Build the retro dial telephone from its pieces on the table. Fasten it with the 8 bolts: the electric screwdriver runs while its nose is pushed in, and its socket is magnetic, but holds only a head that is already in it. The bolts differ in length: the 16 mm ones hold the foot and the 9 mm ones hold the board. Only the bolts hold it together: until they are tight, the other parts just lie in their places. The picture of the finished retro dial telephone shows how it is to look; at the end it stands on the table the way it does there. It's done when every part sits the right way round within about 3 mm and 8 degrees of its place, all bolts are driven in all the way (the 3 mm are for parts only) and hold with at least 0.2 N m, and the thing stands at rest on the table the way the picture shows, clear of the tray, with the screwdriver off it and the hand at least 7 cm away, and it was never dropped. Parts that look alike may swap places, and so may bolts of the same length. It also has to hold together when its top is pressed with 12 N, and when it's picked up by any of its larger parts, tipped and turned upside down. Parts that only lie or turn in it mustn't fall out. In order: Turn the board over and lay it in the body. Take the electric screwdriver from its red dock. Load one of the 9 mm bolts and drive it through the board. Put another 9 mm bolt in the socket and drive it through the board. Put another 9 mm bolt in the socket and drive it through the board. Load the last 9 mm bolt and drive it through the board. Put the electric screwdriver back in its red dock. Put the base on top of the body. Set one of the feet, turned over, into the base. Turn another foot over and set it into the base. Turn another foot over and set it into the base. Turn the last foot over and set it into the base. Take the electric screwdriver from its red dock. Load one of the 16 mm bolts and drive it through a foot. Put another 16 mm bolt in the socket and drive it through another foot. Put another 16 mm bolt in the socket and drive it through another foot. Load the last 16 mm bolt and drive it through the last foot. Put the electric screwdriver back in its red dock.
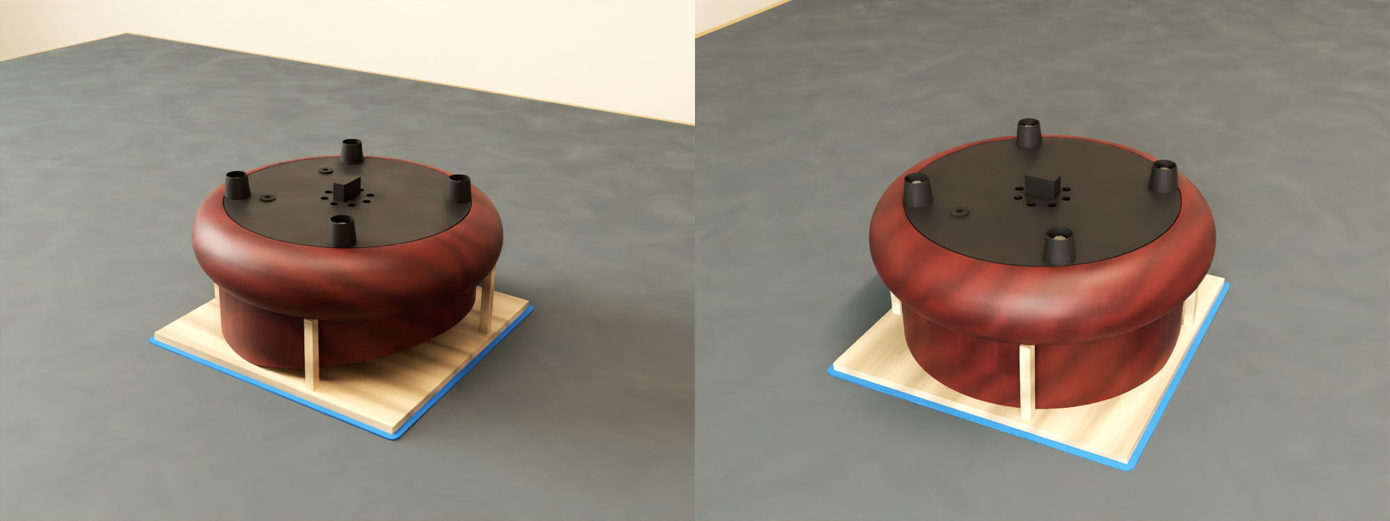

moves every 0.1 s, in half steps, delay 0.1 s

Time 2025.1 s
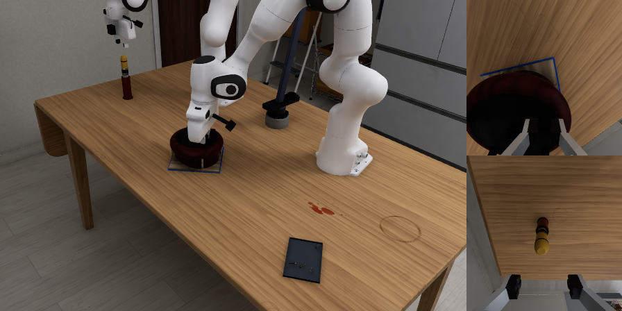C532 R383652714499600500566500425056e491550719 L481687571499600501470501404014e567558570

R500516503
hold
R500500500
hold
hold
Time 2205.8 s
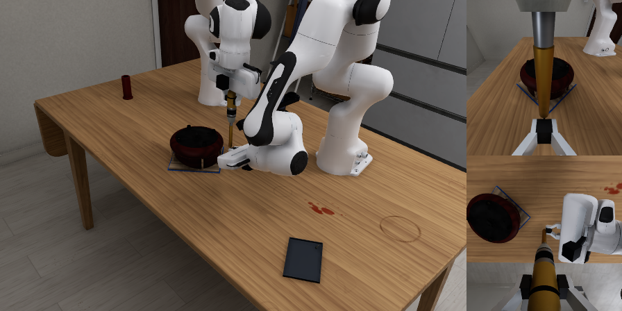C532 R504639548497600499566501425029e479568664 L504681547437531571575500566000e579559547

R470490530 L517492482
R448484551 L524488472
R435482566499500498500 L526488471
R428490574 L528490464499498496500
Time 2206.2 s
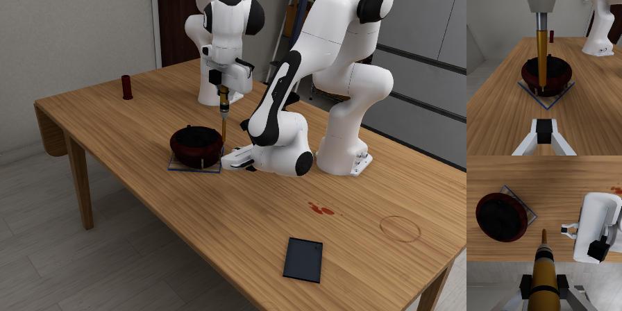C532 R496637555497600498566500425029e478563670 L508679543437531571575500566000e581559548

R426500575 L533494458499496486500
R438516561 L544498442497492470500
R458528541500502500500 L554502429494488452514
R481534522 L563504420491482444513
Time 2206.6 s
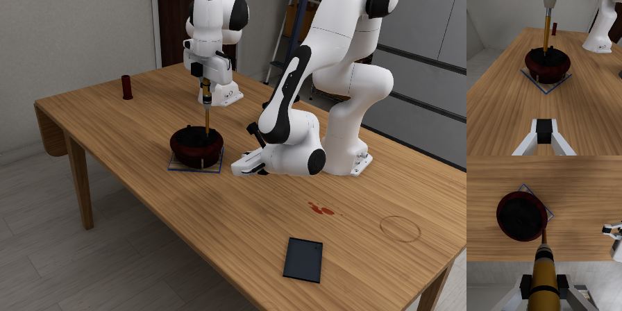C532 R483639569498600497566499425029e479555685 L516678532440542568571490570000e585557550

R493530508 L566506418488478441500
R498520501 L571508417487476440500
R500510500 L572510419486472441500
L572512419482470443500
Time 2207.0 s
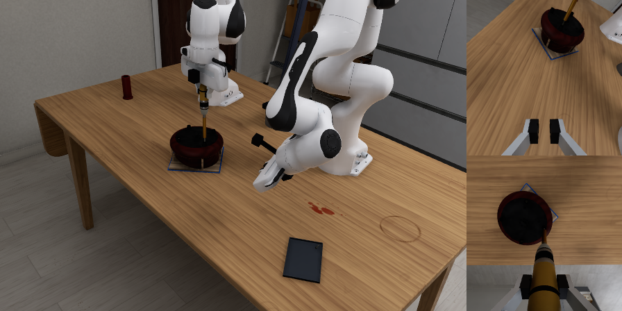C532 R481645571498600498566499425029e478555686 L530680515453569555549469581013e589554557

L573514421479468446500
R500498500 L573516421478464447500
L576520421476462448500
L576524421474462452500
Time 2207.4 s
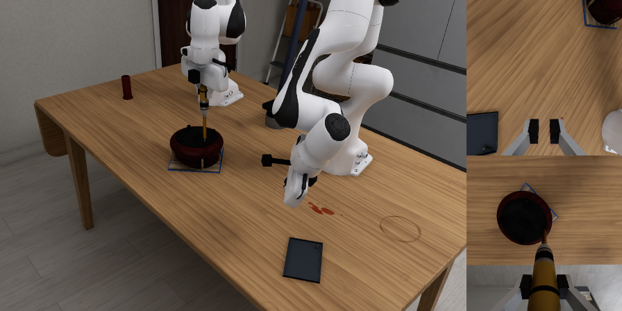C532 R481645571498600497566499425029e478555686 L546682498473590534514468594013e591553559

L575530424471460454500
L558528441475468466500
L535518466483482480500
L520512483489490488500
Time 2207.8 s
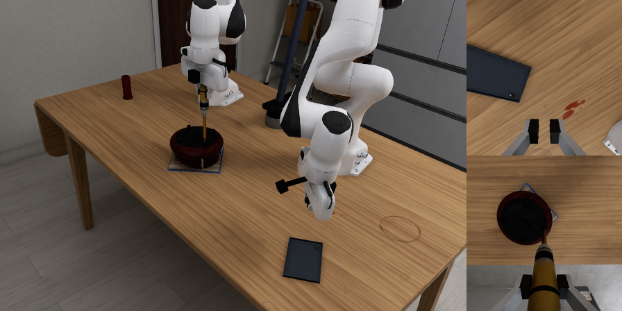C532 R481645571498600497566499425029e478555686 L559687484493599514483485597013e591554555

L514510489491492492500
L513510488492494493500e486504495
L513512488495494494500e475506496
L516512488494492492500e463506500
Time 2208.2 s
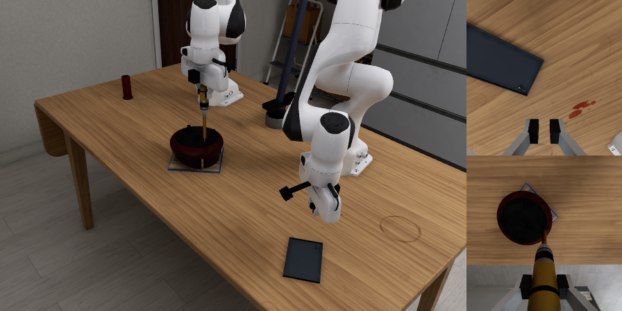C532 R481645571498600498566499425029e478555686 L562689481498600508477492597013e590555554

L516510488494492492500e459506506
L514506485491492492500e462506506
L515508484491492492500e463508500
L528522477495494494500
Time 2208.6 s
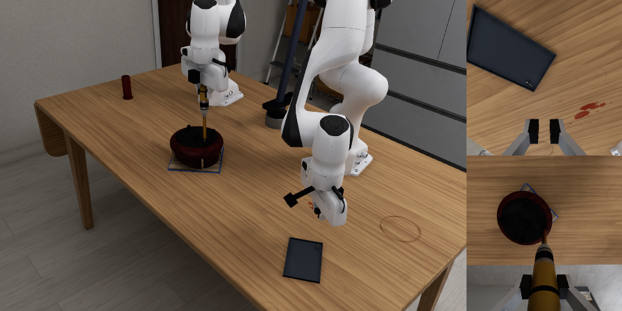C532 R481645571498600498566499425029e478555686 L566691478502600503470498595013e583556554

L540538467496496495500
L535542474
L518534487
L505520496
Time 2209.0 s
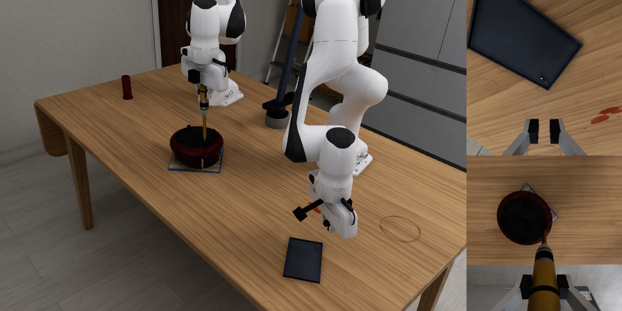C532 R481645571498600497566499425029e478555686 L572698473505600501468500595013e575560549

hold
L500500500
hold
hold
hold
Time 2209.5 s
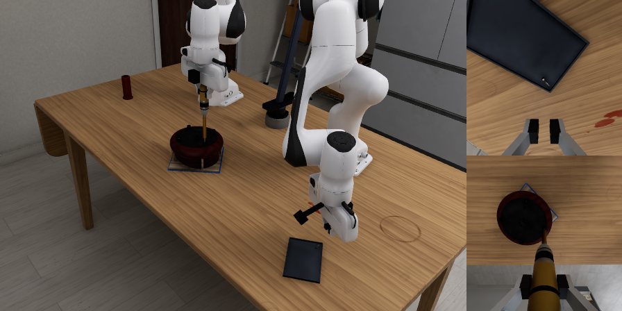C532 R481645571498600497566499425029e478555686 L573700473505600501468501595013e574562547

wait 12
R500500500
R500504500
R498508501
R500508503
R501506502
hold
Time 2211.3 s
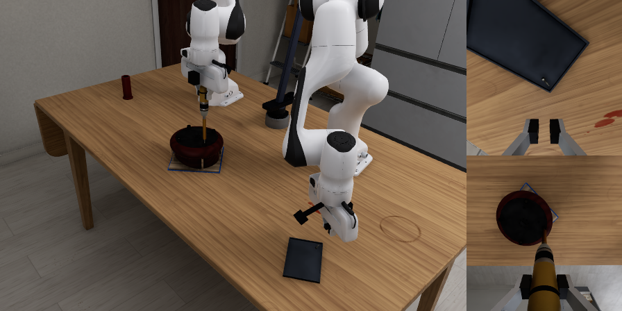C532 R481646571498600497566499425029e478555685 L573700473505600501468501595013e574562547

R500500500
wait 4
R500500500
R500502500
hold
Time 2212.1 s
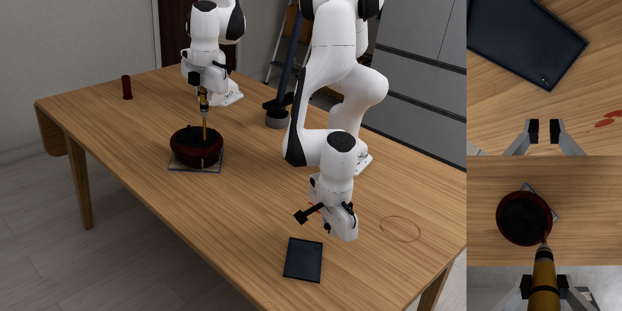C532 R481647571498600497566499425029e478555685 L573700473505600501468501595013e574562547

R500502500
hold
R500502500
hold
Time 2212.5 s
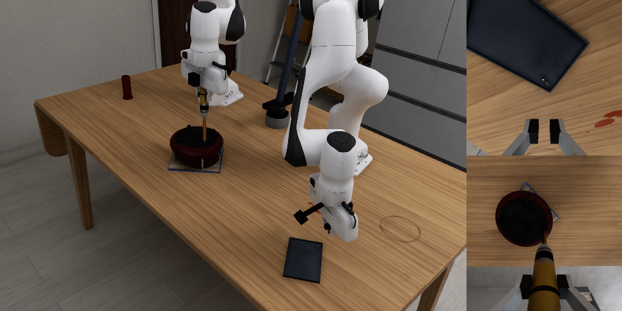C532 R481648571498600498566499425029e478555685 L573700473505600501468501595013e574562547

hold
R500500500
R500502500
hold
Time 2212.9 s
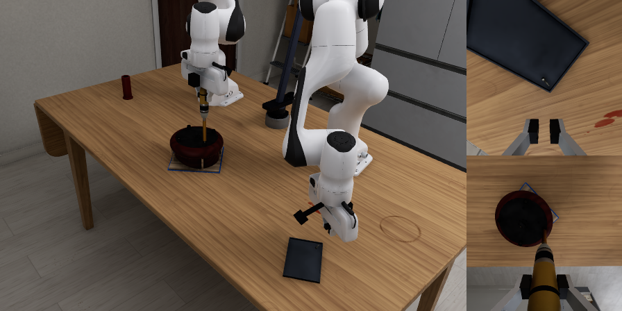C532 R481648571498600497566499425029e478555685 L573700473505600501468501595013e574562547

R500502500
R500502500
R500504500
R500502500
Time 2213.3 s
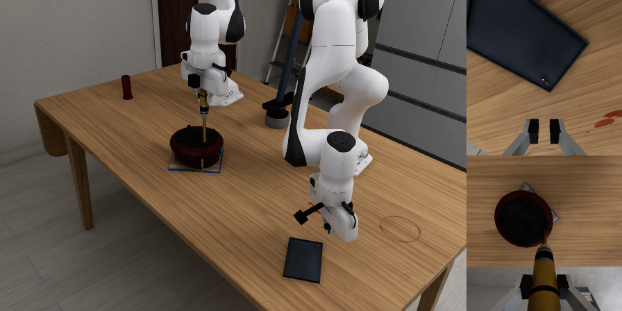C532 R481649571498600497566499425029e478556684 L573700473505600501468501595013e574562547

R500502500
R500504500
R500504500
R500504500
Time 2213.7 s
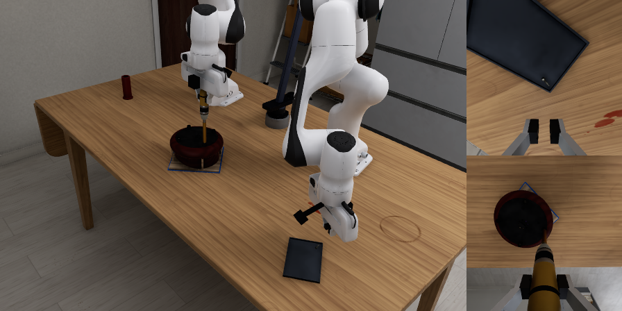C532 R481649571498600498566499425029e478556684 L573700473505600501468501595013e574562547

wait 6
R499504498
R498504497
R500504497
R504502499
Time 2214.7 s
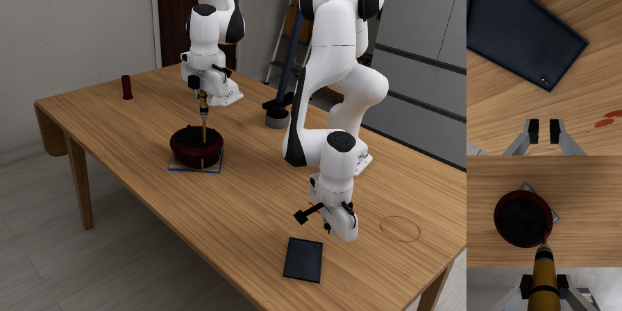C532 R481649571498600498566500425029e477556684 L573700473505600501468501595013e574562547

R505502504
R503504508
R498502507
R495502504
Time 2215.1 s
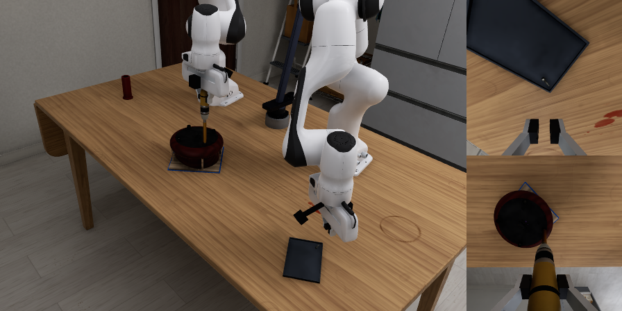C532 R481649572498600497566499425029e478556684 L573700473505600501468501595013e574562547

R496502498
R496502495
R501502494
R503502498
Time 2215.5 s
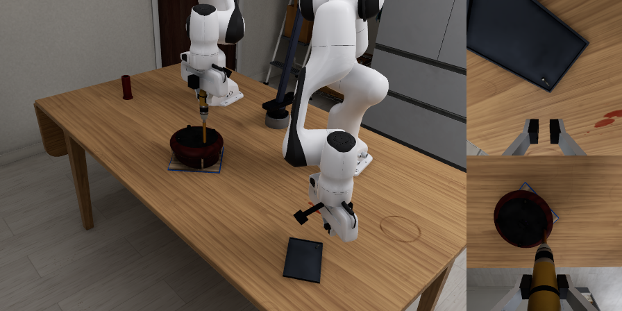C532 R481649571499600498566499425029e478556684 L573700473505600501468501595013e574562547

R506502501
R504502505
R501502504
R498502504
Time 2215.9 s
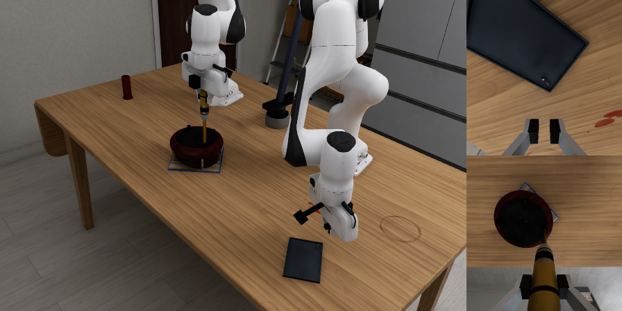C532 R481649572498600497566499425029e478556684 L573700473505600501468501595013e574562547

R497502500
R498502497
hold
R502502499
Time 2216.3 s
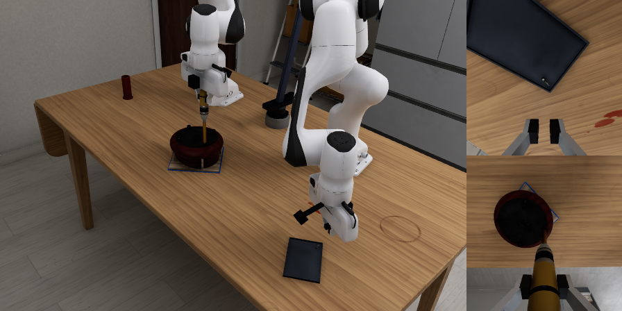C532 R481649571498600498566499425029e478556684 L573700473505600501468501595013e574562547

hold
R501502502
hold
hold
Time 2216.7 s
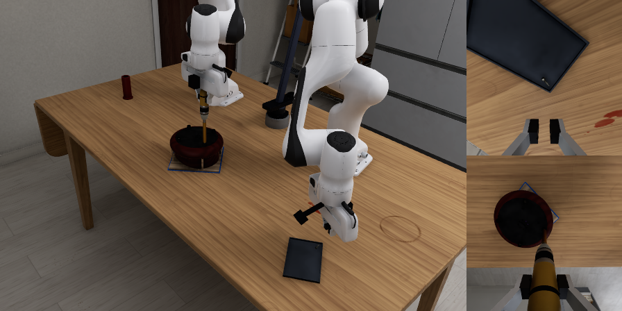C532 R481649571498600497566499425029e478556684 L573700473505600501468501595013e574562547

hold
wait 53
R501502502
R504502505
R504500505
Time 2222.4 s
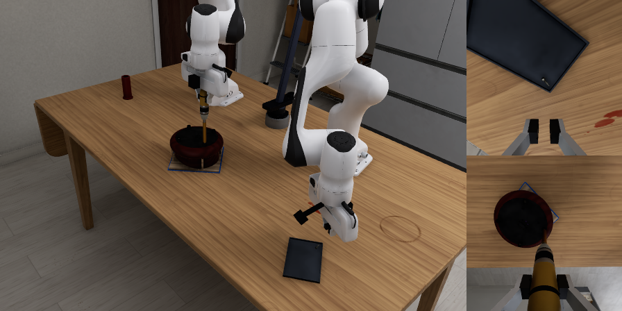C532 R481649572498600497566499425029e478556684 L573700473505600501468501595013e574562547

R504500499
R504502495
R498502494
R495502496
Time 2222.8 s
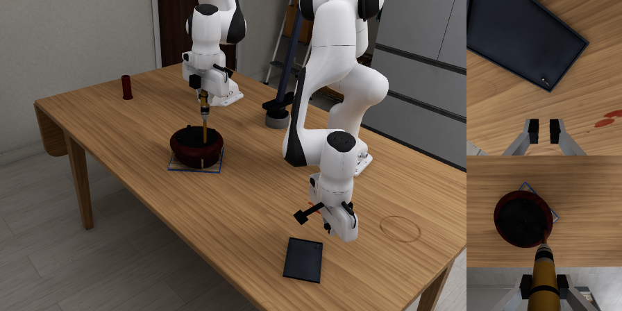C532 R482649571497600498566500425029e478556684 L573700473505600501468501595013e574562547

R494502502
R496500505
R500500507
R504502505
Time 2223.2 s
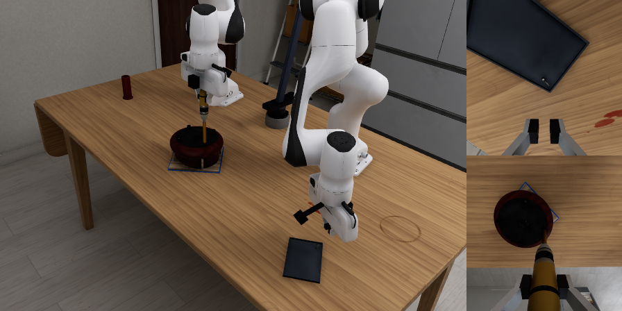C532 R481649572498600497566499425029e478556684 L573700473505600501468501595013e574562547

R504502499
R504502495
R501502494
R498502497
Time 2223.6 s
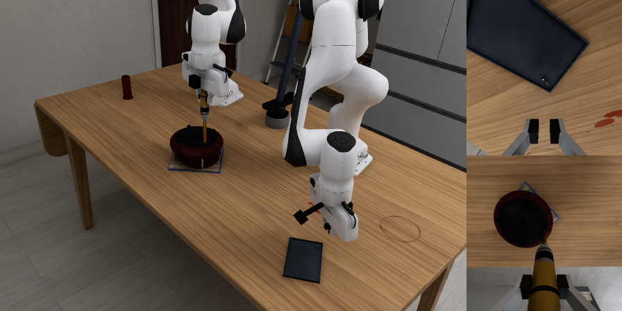C532 R481649571497600497566500425029e478556684 L573700473505600501468501595013e574562547

R496502501
R497502502
R498502504
R501502504
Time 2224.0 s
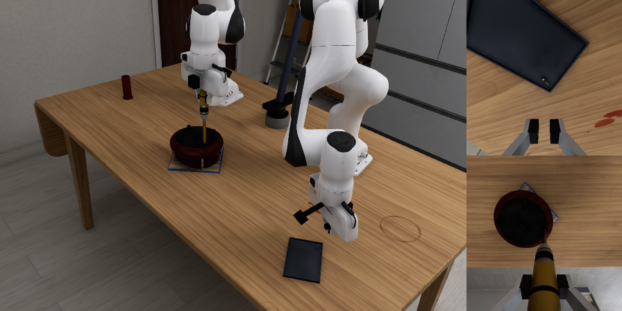C532 R481649571498600497566499425029e478556684 L573700473505600501468501595013e574562547

R501502502
R502502499
hold
hold
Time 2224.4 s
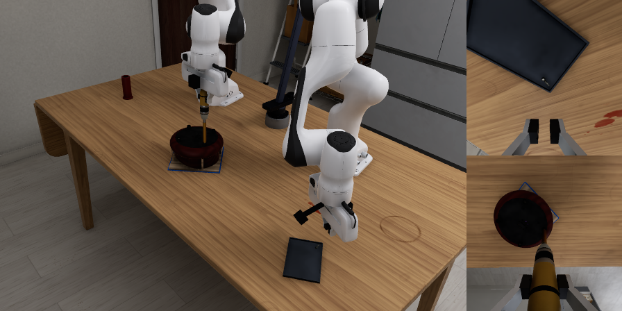C532 R481649572498600497566499425029e478556685 L573700473505600501468501595013e574562547

hold
hold
hold
hold
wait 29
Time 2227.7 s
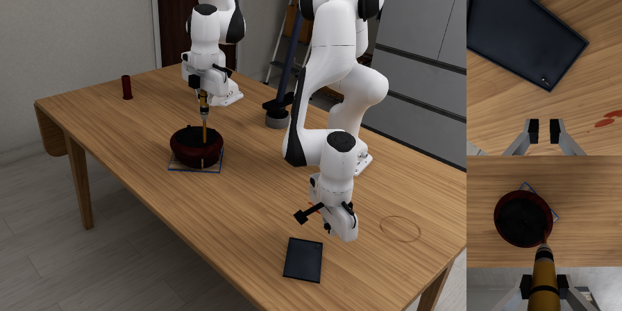C532 R481649572498600497566499425029e478556684 L573700473505600501468501595013e574562547

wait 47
R500506500
R500510500
R500512500
R500510500
R500510500
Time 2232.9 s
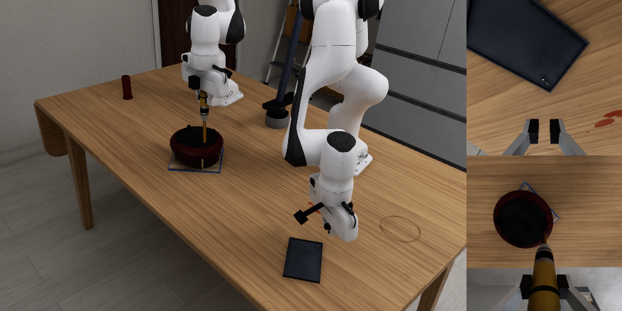C532 R481650571498600497566499425029e478556684 L573700473505600501468501595013e574562547

hold
hold
hold
hold
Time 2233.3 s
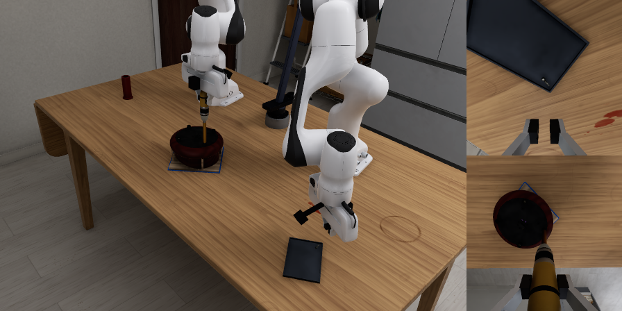C532 R481650571498600497566499425029e478556684 L573700473505600501468501595013e574562547

hold
hold
R500510500
L493506498
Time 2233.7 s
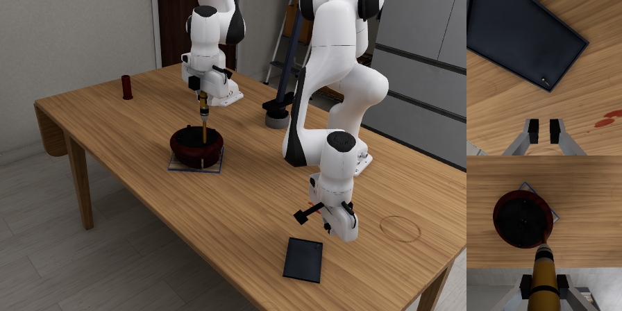C532 R481651571498600497566499425029e478556684 L573700473505600501468501595013e574562547

R501510502 L480520493500502500500
R500510503 L469534488
L465538486500502500500
R500510500 L466536488
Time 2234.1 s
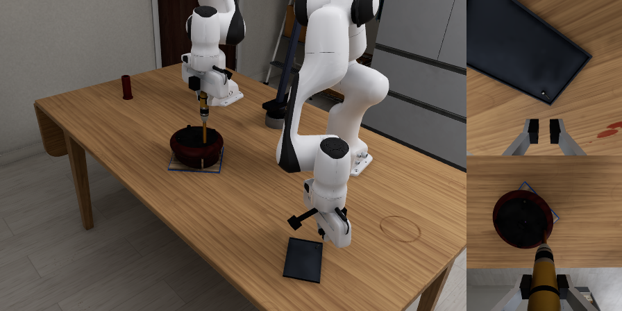C532 R481651572498600497566499425029e478556684 L568705471505600501469501595013e570565544

R500512500 L476530491
L486524495
L496518498
L498514501
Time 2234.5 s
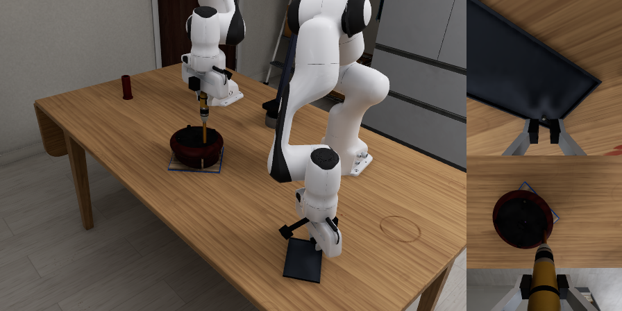C532 R481651571498600497566499425029e477556684 L564711470505600501469501595013e565570540

L500512500
L499508498
hold
R500512500
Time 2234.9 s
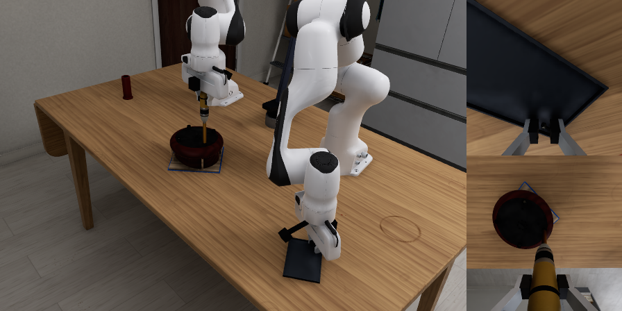C532 R481651571498600497566499425029e477556684 L564713470505600501469501595013e564572538

hold
hold
hold
hold
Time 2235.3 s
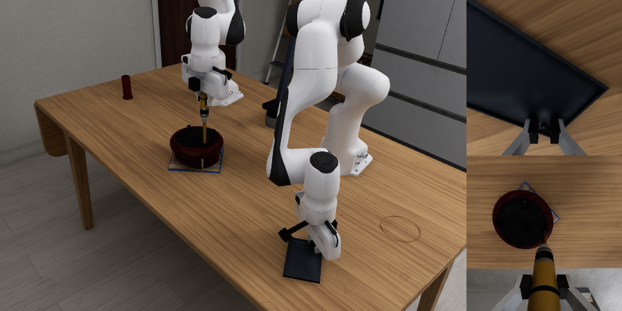C532 R481651571498600498566500425029e477556683 L564713470505600501469501595013e564572538

hold
R500512503 L500502500
hold
hold
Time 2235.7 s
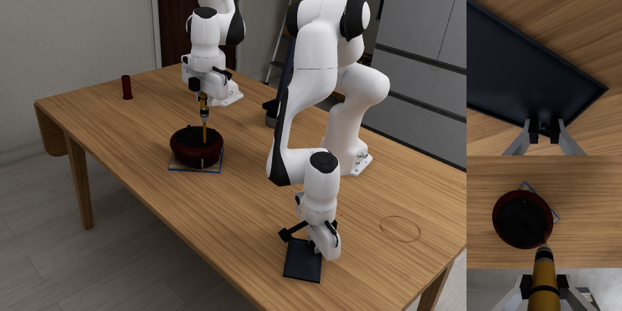C532 R481652571498600497566499425029e477556683 L563713470505600501469501595013e564572538

L500502500
R500512500
hold
hold
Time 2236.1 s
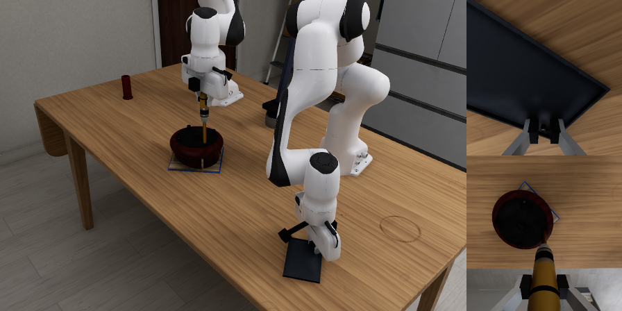C532 R481652571498600497566499425029e477556683 L564713470505600501469501595013e564572538

hold
R500512503
hold
hold
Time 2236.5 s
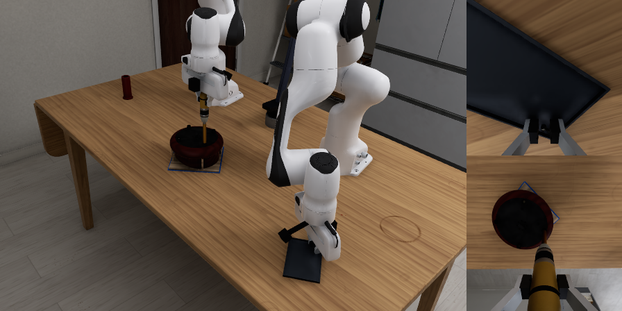C532 R481652571498600497566499425029e477556683 L564713470505600501469501595013e564572538

R500512500 L500500500500500500487
hold
hold
R500512503
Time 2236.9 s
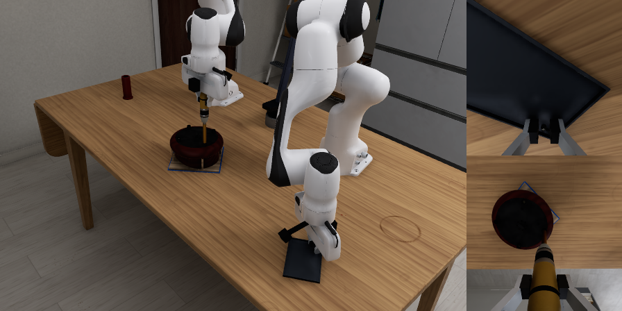C532 R481652571498600497566499425029e477556683 L564713470505600501469501595007e564572538

hold
hold
hold
R500512500
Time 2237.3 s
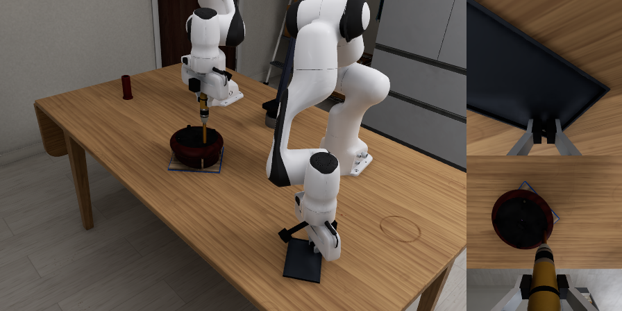C532 R481652571498600497566499425029e477556683 L564713470505600501469501595006e564572538

hold
hold
hold
Re506502495
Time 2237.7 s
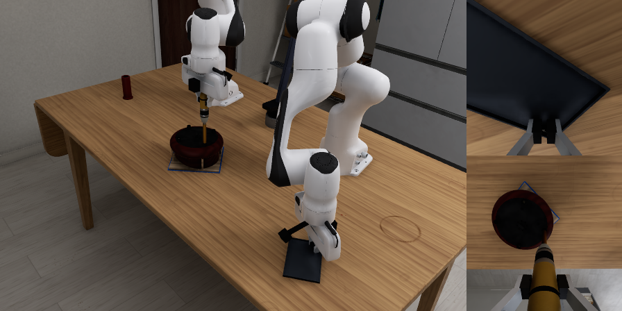C532 R481652571498600498566500425029e477556683 L564713470505600501469501595006e564572538

hold
L500498500
R500514503 L497490500
L489486496
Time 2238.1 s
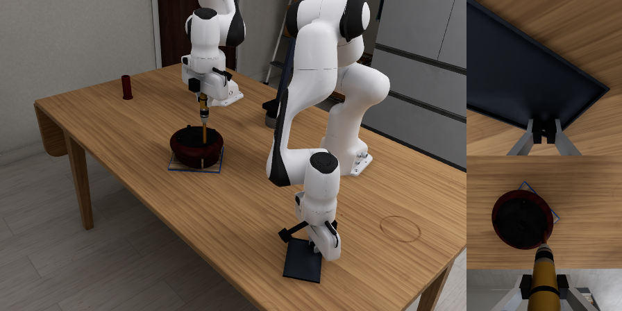C532 R481652571498600498566500425029e478556683 L564713470505600501469501595006e564572538

L476488488
L472498486
L479506488e482512499
L491512494
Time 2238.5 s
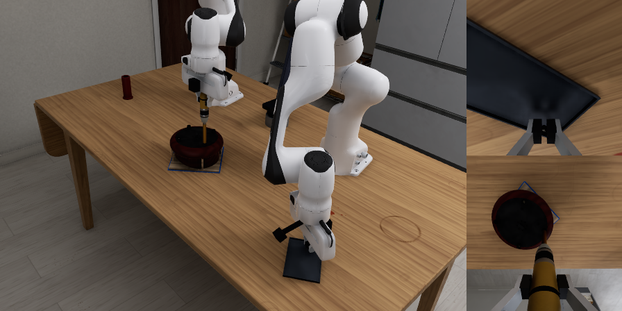C532 R481652571498600497566499425029e478556683 L559711468505600501469501595006e563572539

L496510498e486510501
hold
hold
hold
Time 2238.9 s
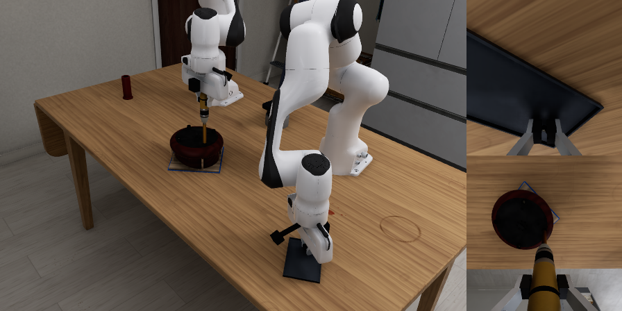C532 R481652571498600497566499425029e478556683 L558713467505600501469501595006e560574539

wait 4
L500500500500500500514
L500500500500500500507
hold
hold
